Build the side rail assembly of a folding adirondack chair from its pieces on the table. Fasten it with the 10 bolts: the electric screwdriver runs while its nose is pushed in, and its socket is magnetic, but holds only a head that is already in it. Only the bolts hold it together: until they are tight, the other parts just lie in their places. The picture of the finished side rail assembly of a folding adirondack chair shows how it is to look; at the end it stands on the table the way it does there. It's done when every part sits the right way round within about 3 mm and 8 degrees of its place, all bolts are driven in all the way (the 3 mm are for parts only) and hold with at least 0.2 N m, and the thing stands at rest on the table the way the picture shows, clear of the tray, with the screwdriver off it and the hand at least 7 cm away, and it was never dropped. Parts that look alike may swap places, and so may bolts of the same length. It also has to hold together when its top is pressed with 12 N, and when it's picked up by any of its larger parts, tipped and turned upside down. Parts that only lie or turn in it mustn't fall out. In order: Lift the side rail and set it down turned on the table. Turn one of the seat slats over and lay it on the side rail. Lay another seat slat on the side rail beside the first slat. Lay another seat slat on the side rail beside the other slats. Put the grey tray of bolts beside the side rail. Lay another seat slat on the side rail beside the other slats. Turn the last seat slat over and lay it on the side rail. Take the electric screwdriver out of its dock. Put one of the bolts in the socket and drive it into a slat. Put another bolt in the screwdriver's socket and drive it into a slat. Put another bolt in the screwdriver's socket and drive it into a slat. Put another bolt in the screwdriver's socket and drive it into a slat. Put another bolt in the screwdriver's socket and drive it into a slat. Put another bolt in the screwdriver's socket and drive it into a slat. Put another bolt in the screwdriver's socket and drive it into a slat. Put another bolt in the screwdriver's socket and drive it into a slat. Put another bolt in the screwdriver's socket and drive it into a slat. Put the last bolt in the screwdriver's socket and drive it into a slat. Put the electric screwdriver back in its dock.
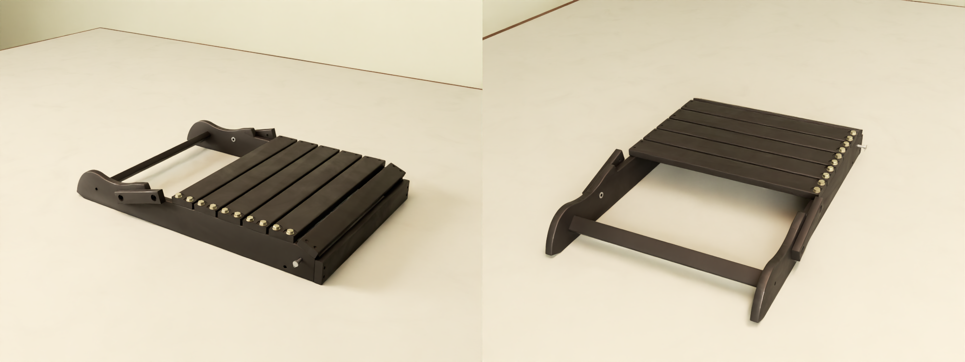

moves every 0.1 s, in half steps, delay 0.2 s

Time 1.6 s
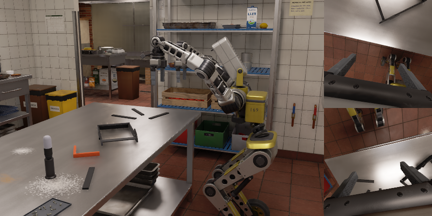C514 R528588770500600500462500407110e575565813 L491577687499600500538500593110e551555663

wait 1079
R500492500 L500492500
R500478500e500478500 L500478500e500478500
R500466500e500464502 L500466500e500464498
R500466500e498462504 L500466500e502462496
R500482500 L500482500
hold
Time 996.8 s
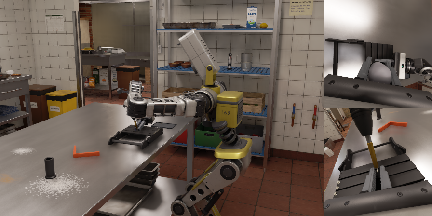C514 R459652718460546421411500545013e544622796 L451624710481581555552461576035e469591608

R505498506
R507492513 L500498498
R512484523 L502496498
R518480534 L508494497498500500500
R523478546500500500497 L516492496494500503500e500482504
R532482559500500500506 L532492495487500507500
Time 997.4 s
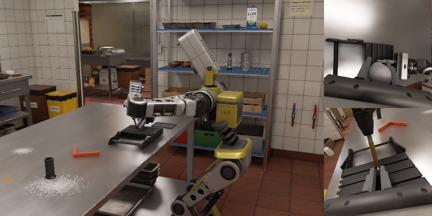C514 R461650722460547421411500545013e548620799 L451624709481581555552461576035e469591608

R542488572502498500515 L548492493483500510500
R549492579512492503500 L562492493479500510500
R553496583527486505486 L568492493475500511500
R553500585545476509500 L572492492475500513500
R552506587560466512500 L572492492475500513500
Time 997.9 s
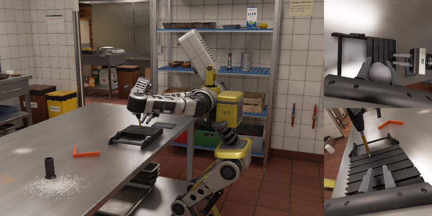C514 R471646739462551423409496542024e562616806 L462622708474586543554476580035e468583614

R548508587570458511500 L566492493477500511500e502454554
R544510592573452508500e501452508 L552492494481500508500
R538510596573446502500 L536496496488500505500
R535510599570442497500 L520500498494500503500
R533514597565440491500 L508504499
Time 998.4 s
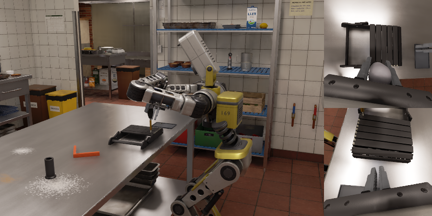C514 R485648763478585452403475499008e565604810 L478620706465590525556498583035e468572627

R530516589559444490500 L502502500
R524522572547456491500
R515528551533468492500
R509530527520482496500
R503526512
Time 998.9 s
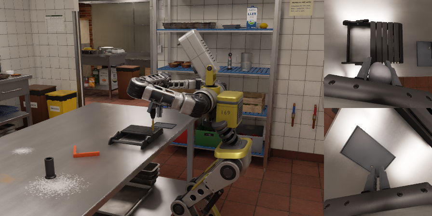C514 R493653785498600495415496447008e563600809 L480621706464590524556500583035e468572628

R500516504
R500506500502500500500
hold
hold
hold
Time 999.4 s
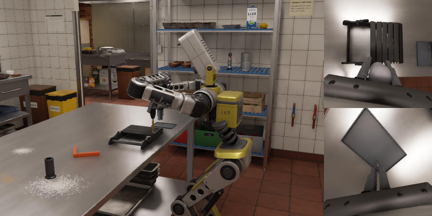C514 R493657788499600502418500442008e562601809 L480621706464590524556500583035e468572628

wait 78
R500504502 L500500500
R500510502 L500502500
R500518500 L500506500
R500522500 L502508500
R500522500 L500506498
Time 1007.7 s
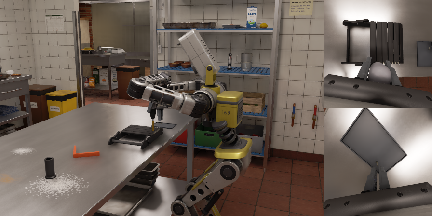C514 R493658788499600502418500442008e562602809 L480621706464590524556500583035e467573628

R500518500 L500504500
R500510498 L500502500
R500504500500500500503 L500502500
R500502500500500500503
R500500500500500500495 L500500500
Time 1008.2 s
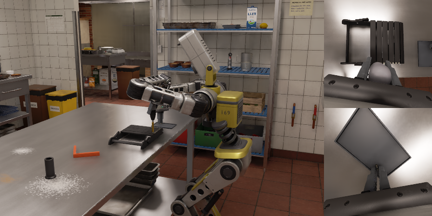C514 R493663788499600502418500442008e562603809 L480623706464590524556500583035e467574628

hold
hold
hold
R502500500
R502500498
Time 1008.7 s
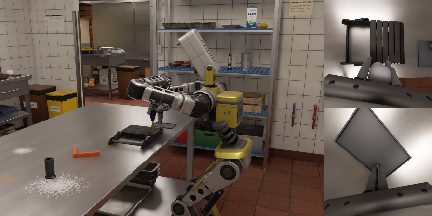C514 R493663788499600502418500442003e562603809 L480624706464590524556500583035e467574628

R504500496
R504500496
R506500495
R505500493
R505500493
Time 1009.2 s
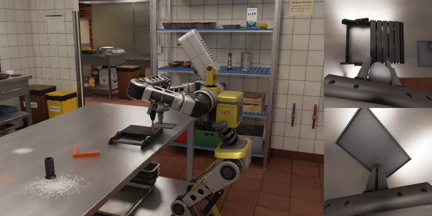C514 R494663787499600502418500442003e563603809 L480623706464590524556500583035e467574628

R505500493
hold
R502502496
R502504496
R502506498
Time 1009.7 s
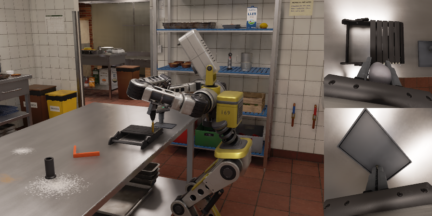C514 R495663785499600502418500442003e563604809 L480623706464590524556500583035e467574628

hold
R500504500
hold
hold
R500500500500500500495
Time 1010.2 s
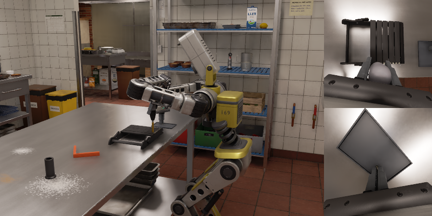C514 R495664785499600502418500442003e563604809 L480623706464590524556500583035e467574628

hold
hold
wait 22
R500498500 L500500500
R500490500
R499480494496502500500e500486502 L502502500
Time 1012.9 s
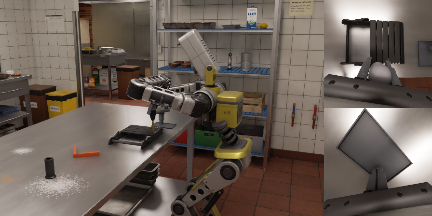C514 R495664785499600502418500442002e563604809 L480624706464590524556500583035e467574628

R494468483490510503500 L502502500
R486460463480520504500 L502502500
R476456440464534506500
R465460419451544509500 L500502500
R456464406441554508500 L500502500
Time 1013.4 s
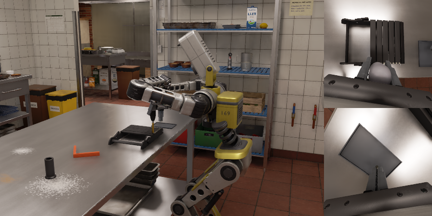C514 R492655777495599487411490455002e563602809 L480624706464590524556500583035e467574628

R451468401436556507500 L500502500
R449472399432556501500
R449478399429552496500 L502500500
R445486399426548490500e485542488 L502502500
R443490399430542489500
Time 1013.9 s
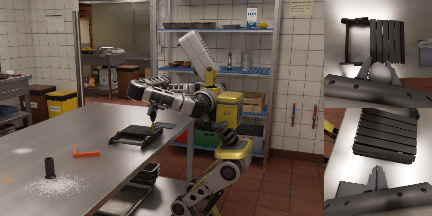C514 R479647752475577442403479514002e561609808 L480625706464590524556500583035e467575628

R443492403443532490500
R446496407459524494500
R448500411475514497500
R453506415490506499500
R459512422498502500500
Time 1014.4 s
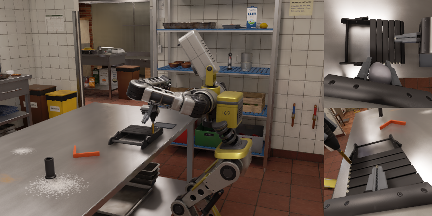C514 R465645727461548421410500544002e551619801 L480625706464590524556500583035e467575628

R467516437
R477520456e467504475
R487522471
R492516483
R495510490
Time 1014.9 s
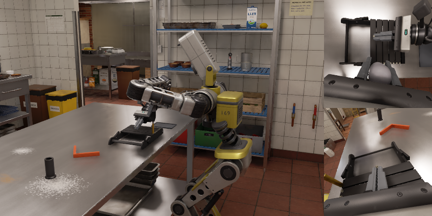C514 R457649712460547421411500545002e540621793 L480625706464590524556500583035e467575628

hold
R500502500
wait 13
L500502500
L500504500
L500508500
hold
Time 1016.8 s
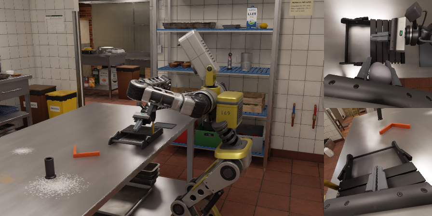C514 R456651711460547421411500545002e539622792 L480625706464590524556500583035e467575628

L500508500
hold
hold
hold
hold
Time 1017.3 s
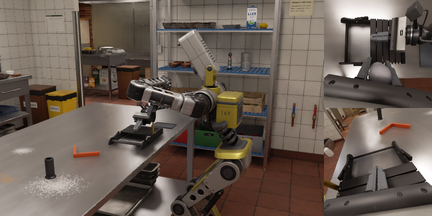C514 R456651711460547421411500545002e539622792 L480626706464590524555500583035e467575628

Le494516505
L500508500
L500510500
L500510500
L500510500
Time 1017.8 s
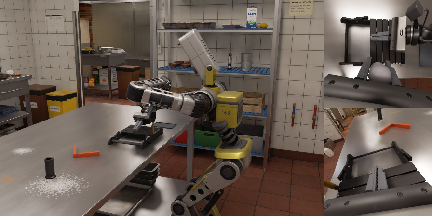C514 R456651711460547421411500545002e539622792 L480626706464590524555500583035e466577629

R500502502
R500504502 L500510500
R500508502
R500508502 L498510500
R500506502
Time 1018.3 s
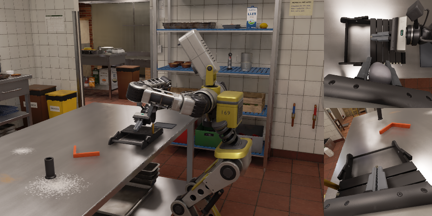C514 R456652711460547421411500545002e539622792 L480627706464590524555500583035e466577629

R500504502 L500512500
R500504500
R500506500
hold
L498510500
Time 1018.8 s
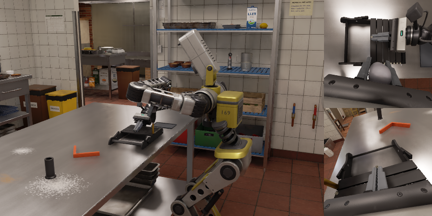C514 R457652711460547421411500545002e540623792 L480627706464590524555500583035e466577629

hold
hold
L500512500
hold
hold
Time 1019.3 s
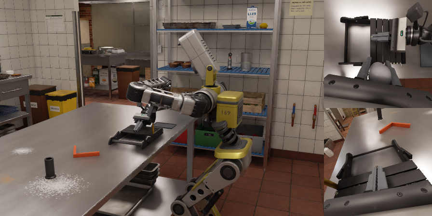C514 R457652711460547421411500545002e540623792 L480627706464590524555500583035e466577629

hold
hold
L498510500
hold
hold
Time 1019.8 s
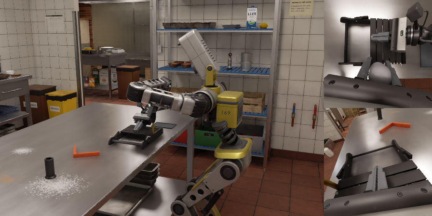C514 R457652711460547421411500545002e540623792 L480627706464590524556500583035e466577629

hold
L500510500
hold
hold
L498512500
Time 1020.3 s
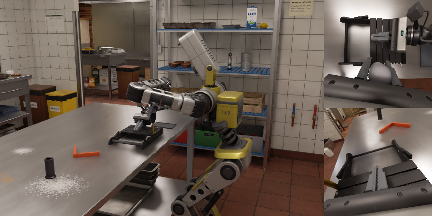C514 R457652711460547421411500545002e540623792 L480627706464590524555500583035e466578629

hold
hold
hold
hold
hold
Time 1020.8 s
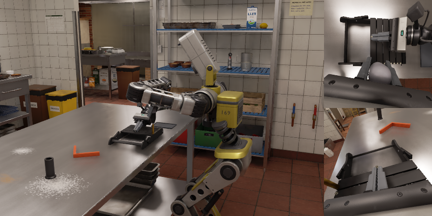C514 R457652711460547421411500545002e540623792 L480627706464590524555500583035e466578629

hold
hold
hold
L500512500
hold
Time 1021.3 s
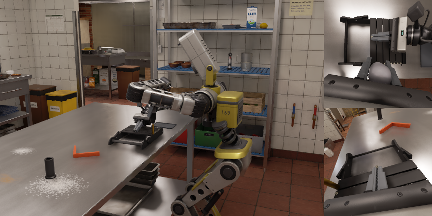C514 R457652711460547421411500545002e540623792 L480628706464590524555500583035e466578629

hold
hold
hold
hold
hold
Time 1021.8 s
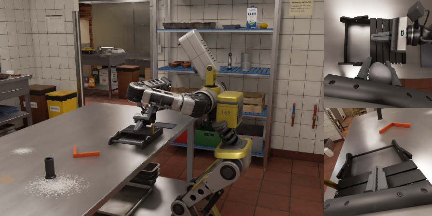C514 R457652711460547421411500545002e540623792 L480628706464590524555500583035e466578629

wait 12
L498510502
L498506502
L498502502
L500494500500500500500
L500486500
L498478500
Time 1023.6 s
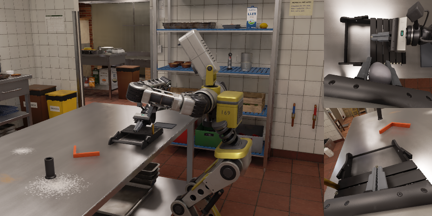C514 R457652711460547421411500545002e540623792 L480627706464590523555500583035e466577629

L492466499504500498500
L479468496508500497500
L465476494512500495500
L451484491513500495500
L440490488517500492500
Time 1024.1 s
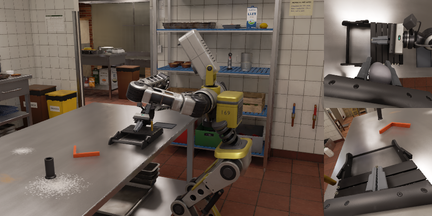C514 R457652711460547421411500545002e540623792 L476620705466590528555495583035e467577623

L434494487521500490500
L432496489523500489500
L433496491523500489500
L435498491521500490500
L441498490519498490500
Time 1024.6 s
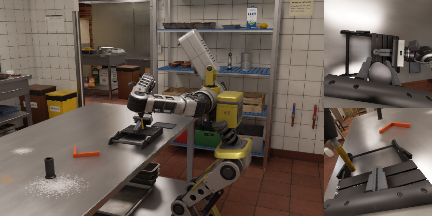C514 R457652711460547421411500545002e540623792 L459619702475586544554475580035e469586608

L451500493515498492500
L466500498512500495500
L480502498508500497500
L490502499
L496502500
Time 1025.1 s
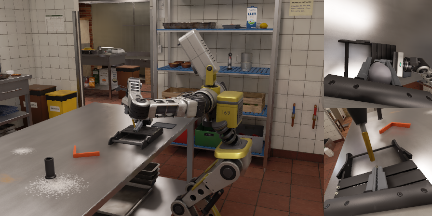C514 R457652711460547421411500545002e540623792 L448619701480581555552461576035e472591602

L500502502
hold
hold
hold
hold
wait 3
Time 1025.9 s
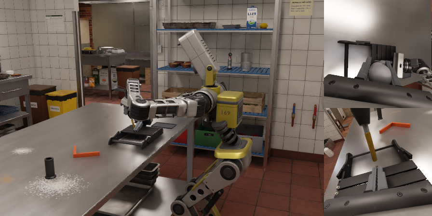C514 R457652711460547421411500545002e540623792 L448620701480581555552461576035e471591602

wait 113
L500502500
L500506502
L502510504
L503512506
R500504502 L503510506
L500508504
L500506502
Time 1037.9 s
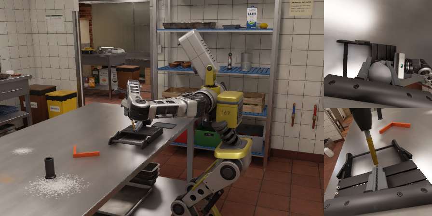C514 R457652711460547421411500545002e540623792 L448623702480581555552461576035e471592603

L502504502
L502504502
L502506504
L502508504
L502508504
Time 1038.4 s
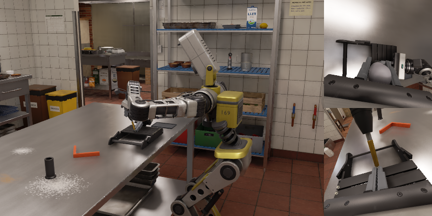C514 R457652711460547421411500545002e540623792 L448623703479581555552461576035e471593603

L502510504
L502510504
hold
hold
L500504502
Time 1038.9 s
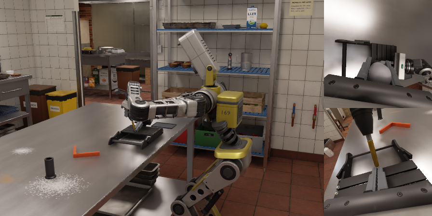C514 R457652711460547421411500545002e540623792 L448624703480581555552461576035e471593603

L498502500
L498500500
L498500500
hold
hold
hold
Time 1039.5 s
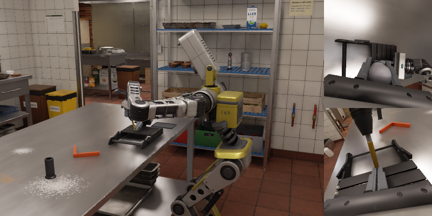C514 R457652711460547421411500545002e540623792 L448624703480581555552461576035e471593603

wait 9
R500504500500500500515
R500504500500500500511
hold
R502506500
hold
hold
R500504502
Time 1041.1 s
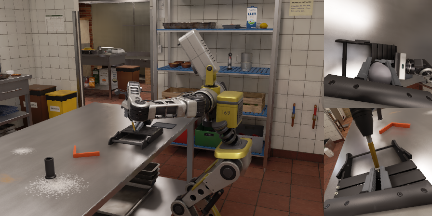C514 R456652711460546421411500545013e540623792 L448624703480581555552461576035e471593603

R502502504
R503498506 L500496498
R507492511
R510484519 L500496498
R513478527 L508494499498500500500
R513478527 L516492498494500503500e500484502
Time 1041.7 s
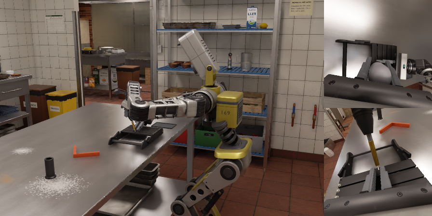C514 R458651714460547421411500545013e542622794 L448624703480581555552461576035e471593603

R510484519 L532492501488500505500
R505490512 L546492499483500508500
R502496502 L560492500479502510500
R498502496500500500487 L568492501477500512500
R495506488 L575490502475500513500
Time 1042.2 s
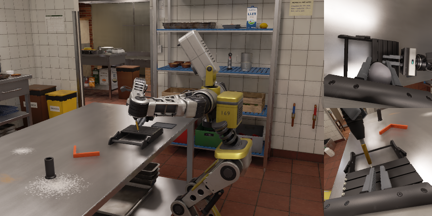C514 R460647718460547421411500545013e545621797 L458622702475586545554474580035e470588607

R492508485 L572490500475500511500
R490512479 L566492499479500508500
R490514479 L556496500483500508500
R490512479 L540500500487500507500
R492508483 L524502499490500505500
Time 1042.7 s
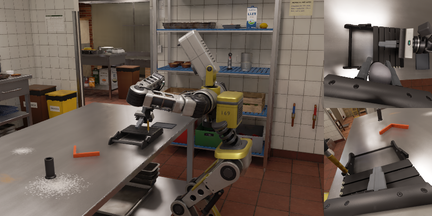C514 R458650714460547421411500545000e541622794 L475620702466590527555496583035e467578621

R495506487 L510504499
R495504492
hold
hold
hold
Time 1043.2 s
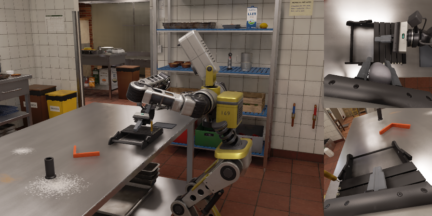C514 R456651711460547421411500545000e539623792 L478621702464590523555500583035e467576625

hold
hold
hold
hold
hold
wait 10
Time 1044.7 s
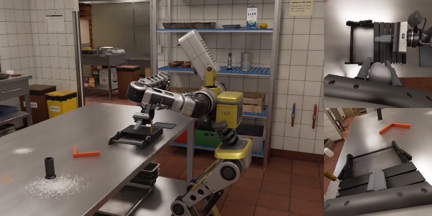C514 R456651711460547421411500545000e539623792 L478621702464590524555500583035e467576625

hold
hold
hold
hold
hold
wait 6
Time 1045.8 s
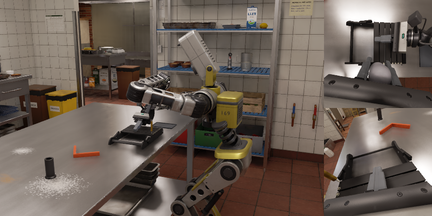C514 R456651711460547421411500545000e539623792 L478621702464590524555500583035e467576625

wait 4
L502500500
L502502500
L502506500
L502508500
L502506498e502496498
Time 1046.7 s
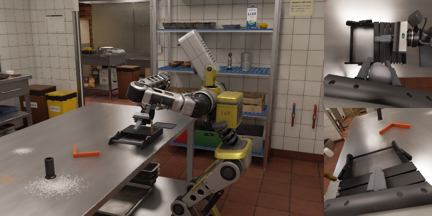C514 R456651711460547421411500545000e539623792 L479622702464590524555500583035e467577625

L502504498
hold
L500502500
hold
L500502500
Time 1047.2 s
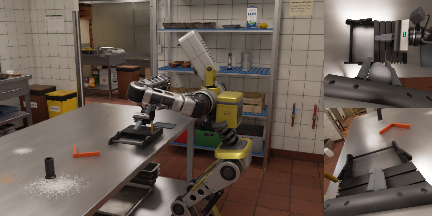C514 R456651711460547421411500545000e539623792 L479623702464590524555500583035e467576624

hold
hold
L500504502
hold
hold
hold
